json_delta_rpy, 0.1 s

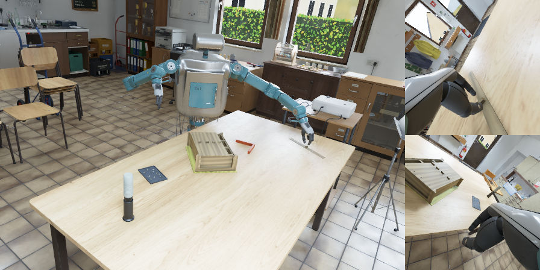R 430 -328 218, 0 0 -100, 100 0 0, 9, tips 15 29 124, 15 64 126, 6 43 74. L 544 666 41, 1 16 -99, -94 -32 -7, 11, tips 15 -28 124, 15 -65 125, 7 -44 75. Base. Camera 2228 -407 841, -90 19 -40, 16 98 10

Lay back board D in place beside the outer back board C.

{"left": {"position": {"x": 0.0, "y": 2.3, "z": -1.4}, "grip": 0.12}}
